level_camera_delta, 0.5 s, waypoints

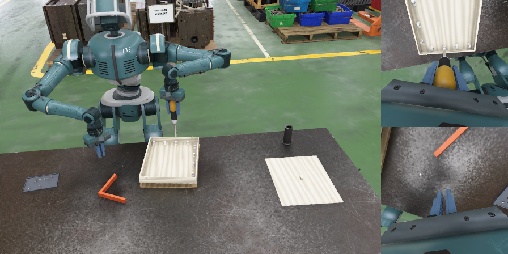R -456 943 1234, 1 100 0, -73 0 -69, 8. L -116 825 1397, 0 100 0, -94 0 35, 36. Base. Camera 1035, -2 55 84, 100 4 0

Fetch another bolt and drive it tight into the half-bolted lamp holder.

R582503516500436500501 L500499500500500500464 B500500500
